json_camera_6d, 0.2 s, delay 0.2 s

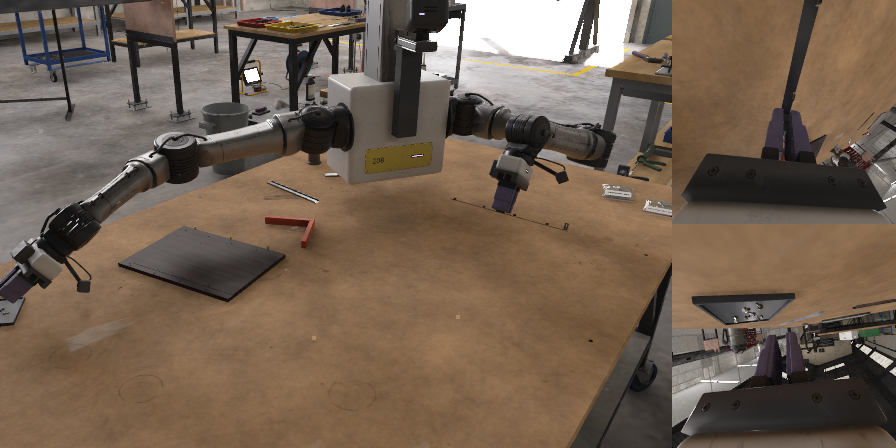R -634 130 1191, -66 72 -20, 60 35 -72, 10. L 366 -40 1355, -32 95 1, -52 -17 -84, 7. Base. Camera 705, 2 -90 -43
{"right": {"position": [-0.634, 0.130, 1.191], "rotation": [0.450, 0.597, 0.664, 0.597, 0.351, -0.721], "gripper": 0.010}, "left": {"position": [0.366, -0.040, 1.355], "rotation": [0.794, 0.270, -0.545, -0.519, -0.166, -0.838], "gripper": 0.007}, "base": [0.000, 0.000, 0.000]}

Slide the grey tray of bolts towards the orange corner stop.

{"right": {"position": [-0.647, 0.160, 1.196], "rotation": [0.452, 0.590, 0.669, 0.596, 0.358, -0.718], "gripper": 0.000}, "left": {"position": [0.367, -0.041, 1.355], "rotation": [0.794, 0.270, -0.545, -0.519, -0.167, -0.838], "gripper": 0.000}, "base": [0.000, 0.000, 0.000]}
